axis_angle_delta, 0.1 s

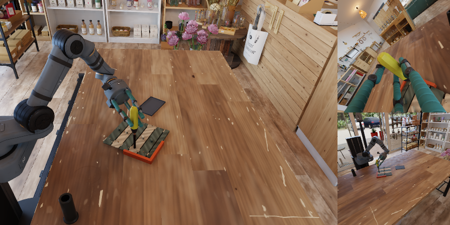R 578 60 171, 48 -84 -24, -87 -50 0, 45. Base. Camera 590 -722 802, 11 79 -60, 99 -9 6

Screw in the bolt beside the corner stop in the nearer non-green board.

position: 0.0 0.2 0.0; rotation: 0.99 0.13 0.10 0.3; gripper: 3.1
